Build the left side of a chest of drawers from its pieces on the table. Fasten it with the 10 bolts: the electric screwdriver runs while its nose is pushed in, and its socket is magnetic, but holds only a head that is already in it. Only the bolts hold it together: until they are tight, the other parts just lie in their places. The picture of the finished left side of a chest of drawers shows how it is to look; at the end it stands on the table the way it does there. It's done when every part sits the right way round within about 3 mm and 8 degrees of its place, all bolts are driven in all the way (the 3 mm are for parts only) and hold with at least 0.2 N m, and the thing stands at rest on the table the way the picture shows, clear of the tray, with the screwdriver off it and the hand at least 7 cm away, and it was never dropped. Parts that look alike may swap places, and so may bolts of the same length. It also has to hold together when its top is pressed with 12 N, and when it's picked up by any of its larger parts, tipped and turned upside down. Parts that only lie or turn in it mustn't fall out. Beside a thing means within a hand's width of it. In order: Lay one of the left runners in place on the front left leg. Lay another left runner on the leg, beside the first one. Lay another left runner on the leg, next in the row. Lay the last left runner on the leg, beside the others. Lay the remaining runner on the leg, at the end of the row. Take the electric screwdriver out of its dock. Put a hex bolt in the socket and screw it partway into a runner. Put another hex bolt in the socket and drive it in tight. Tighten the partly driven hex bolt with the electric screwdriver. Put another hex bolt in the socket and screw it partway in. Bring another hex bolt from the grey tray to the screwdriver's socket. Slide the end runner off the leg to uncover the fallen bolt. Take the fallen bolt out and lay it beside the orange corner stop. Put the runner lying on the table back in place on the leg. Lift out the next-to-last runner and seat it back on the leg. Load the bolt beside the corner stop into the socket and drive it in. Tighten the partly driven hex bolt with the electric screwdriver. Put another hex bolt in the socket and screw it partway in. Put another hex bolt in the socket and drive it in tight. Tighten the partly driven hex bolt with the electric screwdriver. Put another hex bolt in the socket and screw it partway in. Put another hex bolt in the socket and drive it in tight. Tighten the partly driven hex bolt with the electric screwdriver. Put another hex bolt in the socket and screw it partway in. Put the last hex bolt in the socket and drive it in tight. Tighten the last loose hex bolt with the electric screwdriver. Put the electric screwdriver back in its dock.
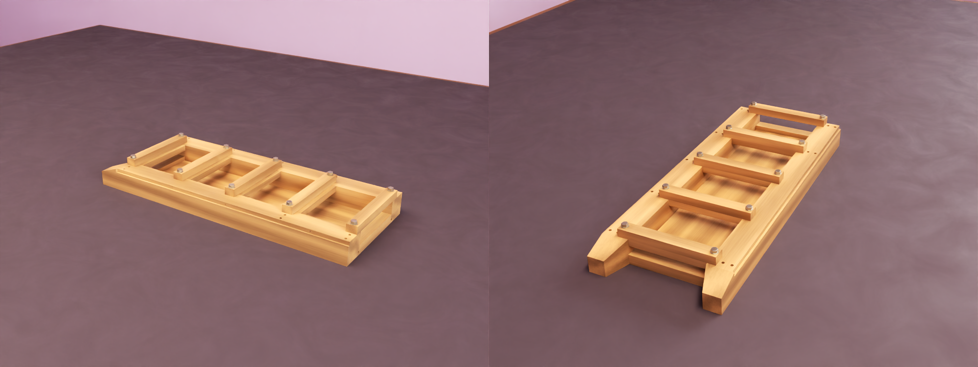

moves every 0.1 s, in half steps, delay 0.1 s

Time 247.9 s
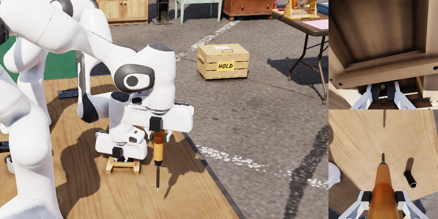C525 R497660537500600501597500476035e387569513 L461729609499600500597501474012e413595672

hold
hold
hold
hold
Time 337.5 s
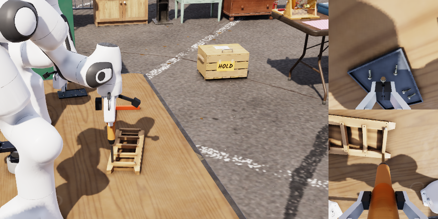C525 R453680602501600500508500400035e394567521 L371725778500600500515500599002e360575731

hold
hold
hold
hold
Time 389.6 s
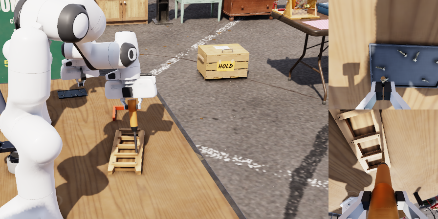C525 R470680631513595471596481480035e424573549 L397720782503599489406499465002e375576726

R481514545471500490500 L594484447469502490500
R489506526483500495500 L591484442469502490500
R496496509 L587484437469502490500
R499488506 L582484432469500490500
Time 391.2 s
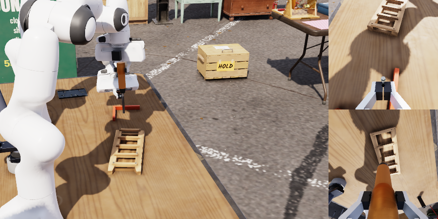C525 R457650664504600492597494477035e424575554 L452707712524552418404498471002e388578721

R489470535515500507500 L514486397469500490500
R491490525511500504500 L508486396469500490500
R495502515507500503500 L504484397469500490500
R499508506 L499484398471500490500
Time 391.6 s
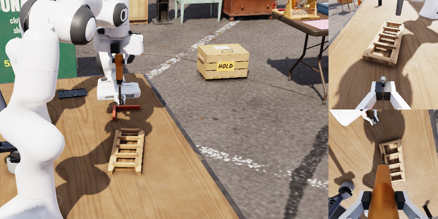C525 R455647669500600501597500477035e424576554 L454704690527531409404498472002e392580720

R500508500 L494488403475500491500
L496490418479500492500
L498492436485500495500
L502496458
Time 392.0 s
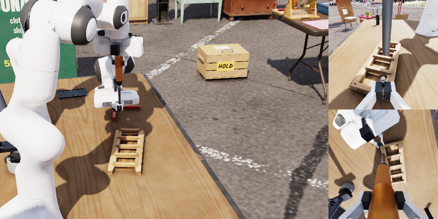C525 R455648669500600501597501477035e424576555 L454702673528515405404499472002e396582719

L503498476496500499500
L502500490
hold
hold
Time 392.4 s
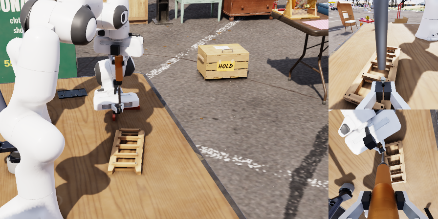C525 R455648669500600501597500477035e424576555 L454701669528514405404499472002e397582719

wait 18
R500500500
R500510500
R498522502
R498524500
R498516500 L500498500
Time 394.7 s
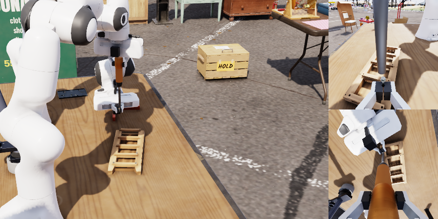C525 R455652669500600501597501477035e425576555 L454701669528514405404499472002e397582719

R500506500
R500504500
R500504500
hold
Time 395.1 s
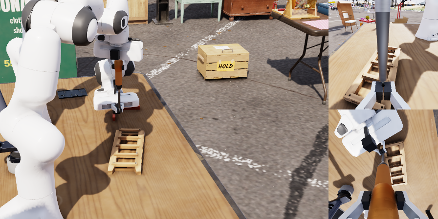C525 R455653669500600501597501477035e425576555 L454701669528514405404499472002e397582719

R500504500500514500500
R500504500500530500500
R500504498500538500500
R500504498500540500500
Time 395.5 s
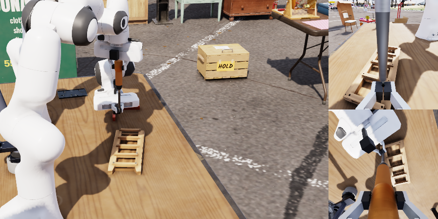C525 R455653669500600501593501463035e425576556 L454701669528514405404499472002e397582719

R498504500500540498500
R498502500500538498500
R500502500500538500500
R500504500502540500500
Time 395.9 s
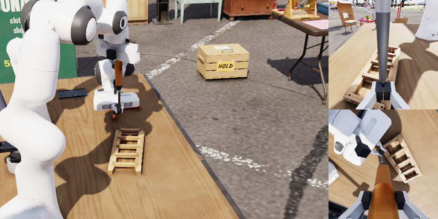C525 R454653669500600501578500438035e424576556 L454701669528514405404499472002e397582719

R498504500500540500500
R498502500500538500500
R500502500500538500500
R500504500500538500500
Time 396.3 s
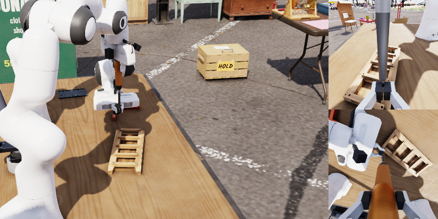C525 R454653669500600501556500417035e423576556 L454701669528514405404499472001e397582719

R498504500500538498500
R498502500500538500500
R500502500500540500500
R500504500500540500500
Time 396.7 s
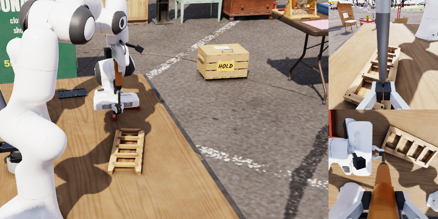C525 R454653669501600500530500405035e423576556 L454701669528514405404499472001e397582719

R498502500500538500500
R498502500500536500500
R500504500500516500500
R500504500500496500500
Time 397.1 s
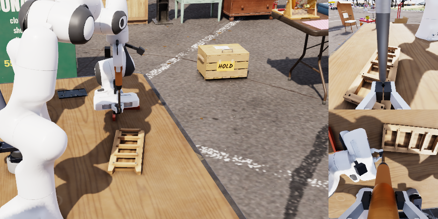C525 R454653669501600500504500400035e423576556 L454701669528514405404499472002e397582719

R500504500500490500500
hold
hold
hold
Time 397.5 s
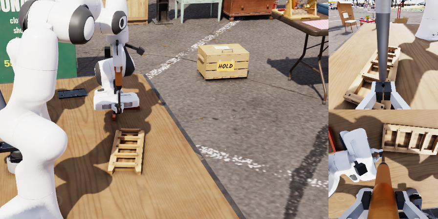C525 R454654669501600500508500400035e423576556 L454701669528514405404499472002e397582719

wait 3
R500502500
R500500500502498500500
R500500500502486500500
R500502500500470500500
R500502500500462500500
R500502500500462500500
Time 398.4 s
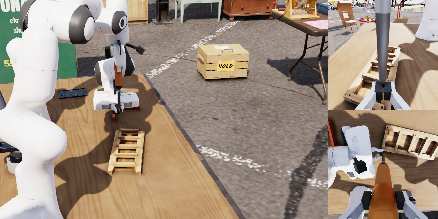C525 R454653669501600501527501404035e423576556 L454701669528514405404499472002e397582719

R500502500500462500500
R500502500500462500500
R500502498500462500500
R500502498500462500500
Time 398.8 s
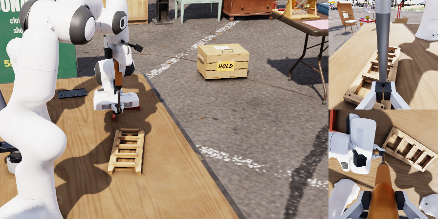C525 R454653669500600501554501416035e423576556 L454701669528514405404499472002e397582719

R500502500500462498500
R500502500498462500500
R502502500498462500500
R502502498500462500500
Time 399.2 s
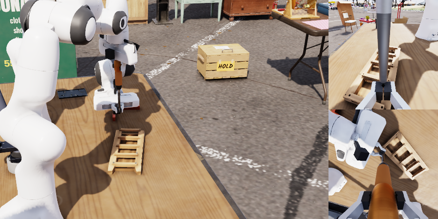C525 R454653669500600501576501435035e424576556 L454701669528514405404499472002e397582719

R500502500500462500500
R500502500500462498500
R500502500500462498500
R502502498500464500500
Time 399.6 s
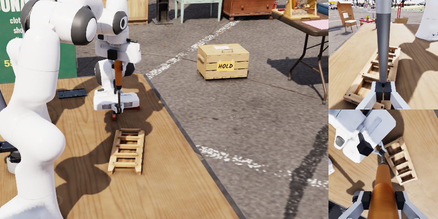C525 R454653669500600502592501460035e424576555 L454701669528514405404499472002e397582719

R502502500500464500500
R500502500498464500500
R500502500498482500500
R500502500500506500500
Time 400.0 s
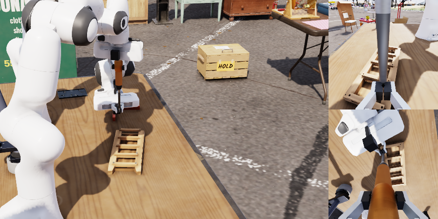C525 R455653669499600501598501482035e425576555 L454701669528514405404499472002e397582719

hold
hold
R500502500500502500500
hold
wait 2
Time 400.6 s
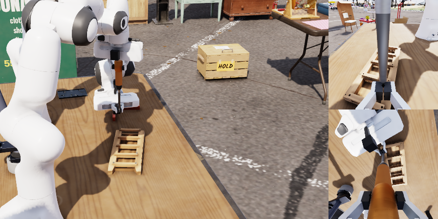C525 R455653669499600501597501478035e425576555 L454701669528514405404499472002e397582719

R500498500
R500492500
R500482502
R501472504
R501474504
R502486502 L500502500
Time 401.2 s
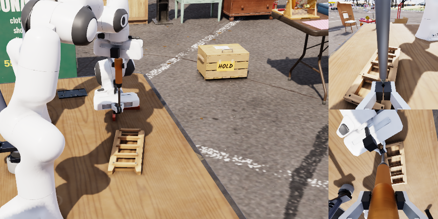C525 R455650670499600501597501477035e425576555 L454701669528514405404499472002e397582719

hold
hold
hold
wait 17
R498502500
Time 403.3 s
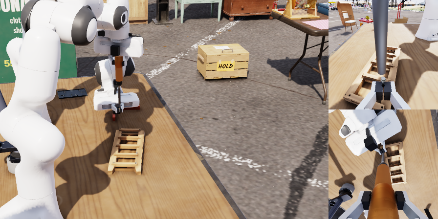C525 R455649670499600501597501477035e425576555 L454701669528514405404499472002e397582719

R499514496
R499520494
R501516496
R500510498
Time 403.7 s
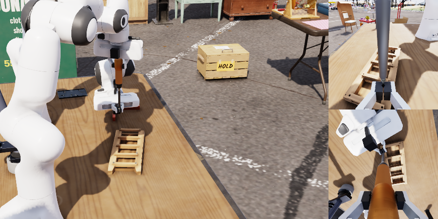C525 R455652669499600501597501477035e425576555 L454701669528514405404499472002e397582719

R500506500
R500504500
R500502500
R500502500500506500500 L500498500
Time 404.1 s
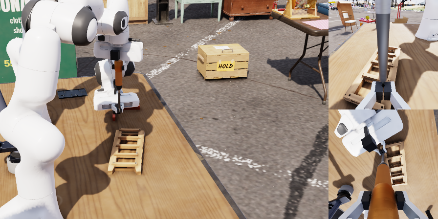C525 R455654669499600501597501477035e425576555 L454701669528514405404499472002e397582719

R500502500500520500500
R498502500500532500500
R498502500500538500500
R498502500500538500500
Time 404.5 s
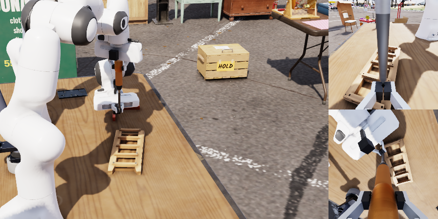C525 R455654669500600501590501457035e424576555 L454701669528514405404499472002e397582719

R500502500502538500500
R500502500502538500500
R500502500500538500500
R498502500500538500500
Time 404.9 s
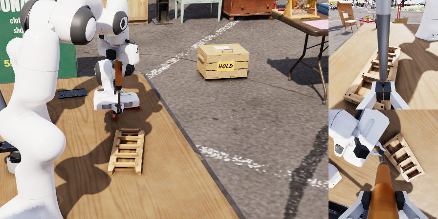C525 R454654669500600501574501432035e424576555 L454701669528514405404499472001e397582719

R498502500502538500500
R500502500502538500500
R500502502500538500500
R500502502500538500500
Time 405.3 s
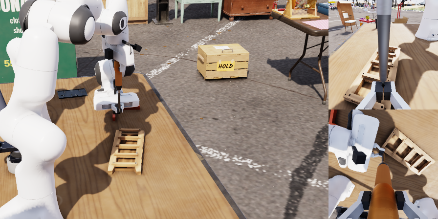C525 R454654669500600501551501414035e423576556 L454701669528514405404499472002e397582719

R498502500500538500500
R500502500502538500500
R500502500502538500500
R500502502500538500500
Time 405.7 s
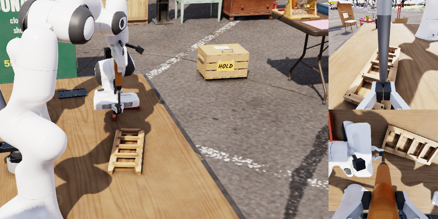C525 R454654669501600501523501403035e423576556 L454701669528514405404499472001e397582719

R498502502500536500500
R500502500500528500500
R500502500502506500500
R500502500502492500500
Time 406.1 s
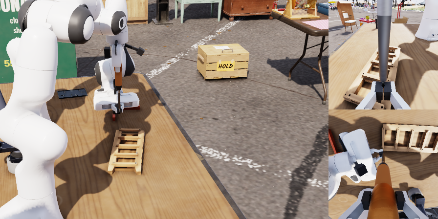C525 R454654669501600501505500400035e422576556 L454701669528514405404499472002e397582719

R500502500500492500500
hold
hold
R500502500
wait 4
R500500500500492500500
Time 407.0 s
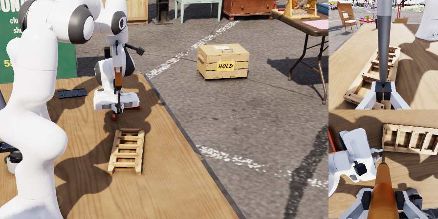C525 R454654669501600500508500400035e422576556 L454701669528514405404499472002e397582719

R500500500500476500500
R500502500502464500500
R502502500502460500500
R500500500500460500500
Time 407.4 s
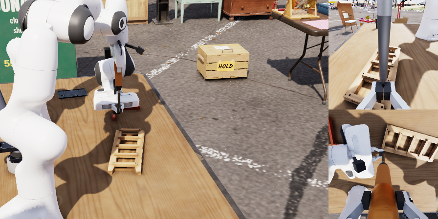C525 R454654669501600501531501405035e423576556 L454701669528514405404499472001e397582719

R500500502500462500500
R500502500500462500500
R502502500502462500500
R500500500502462500500
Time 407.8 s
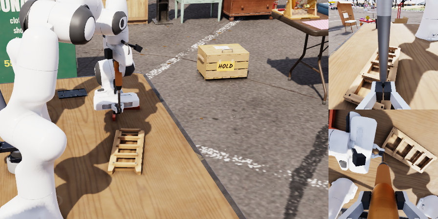C525 R454654669500600501557501418035e423576555 L454701669528514405404499472002e397582719

R500500500500462500500
R500500502500462500500
R502502500502462500500
R500502500502462500500
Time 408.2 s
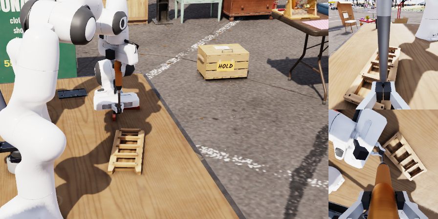C525 R455654669500600501579501438035e424576555 L454701669528514405404499472001e397582719

R500500500500462500500
R500500502500462500500
R500500500502462500500
R500500500502462500500
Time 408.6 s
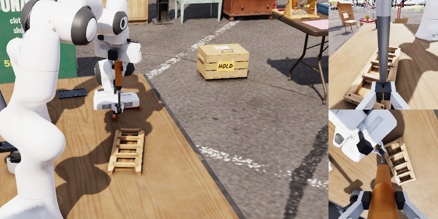C525 R455654669500600501593501464035e424576555 L454701669528514405404499472002e397582719

R500500502500464500500
R500502502500474500500
R500502500502496500500
R500502500502510500500
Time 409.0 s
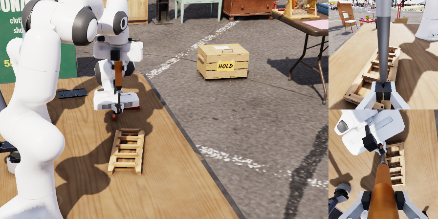C525 R454654669500600501598500481035e425576555 L454701669528514405404499472002e397582719

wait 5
R500500500
R500498500
R500496500
hold
hold
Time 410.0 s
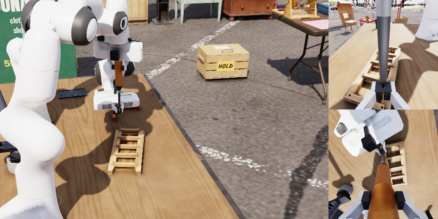C525 R455654669500600501597500477035e425576555 L454701669528514405404499472002e397582719

hold
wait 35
L500500500500500500514
L500500500500500500508
hold
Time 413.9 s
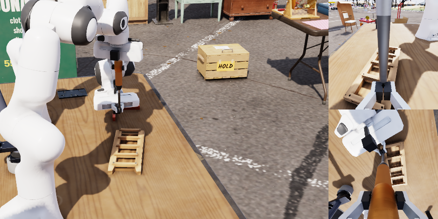C525 R455654669500600501597501477035e425576555 L454701669528514405404499472002e397582719

L500500502
L498500508
L495502524504500503500
L494504544506500503500
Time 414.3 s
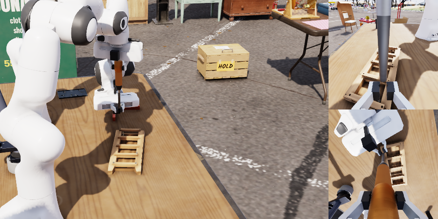C525 R455654669500600501597501477035e425576555 L454701671528514405404499472010e396582719

R501498494 L494506564511500504500
R501502484 L497508579517500507505
R502506470 L501510592522498510500
R501510453 L499514602526498513500
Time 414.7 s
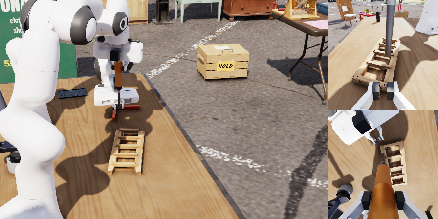C525 R455654667500600502597501477035e423575553 L453703685527524407404497471015e392580720

R500516435 L496514605530498514497
R496522418 L492516604530498514500
R497526408 L486516603530498514500
R498524406 L480518604532498514500
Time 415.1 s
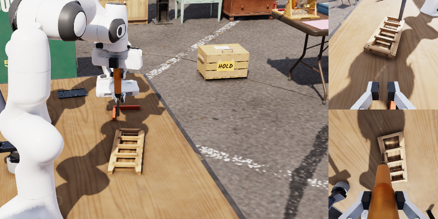C525 R454659652500600502597501478035e414569542 L451706708525546415405494469012e388578721

R500522404 L474516603532498512500
R500522404 L466516601532498512500
R503524413 L462516601532496514500
R503526423 L459516598532496514500
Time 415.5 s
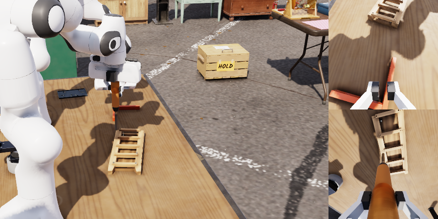C525 R454664631500600502597501478035e403567531 L445709730521566428407492465012e384577721

R502526439 L453516595530496512500
R500524455 L448516592530496512500
R499524473498500500500 L442516589532496512500
R498524487 L439516586532496512500
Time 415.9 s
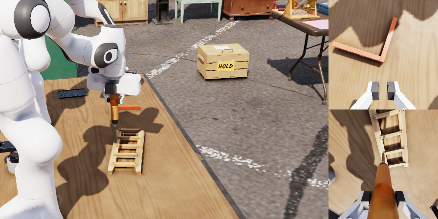C525 R455670619500600502597501477035e400567527 L434712750517582445409492460012e381576722

R501518496 L431516582532496512500
R500512498 L426516577532494512500
L420516574532494512500
L415518569532496512500
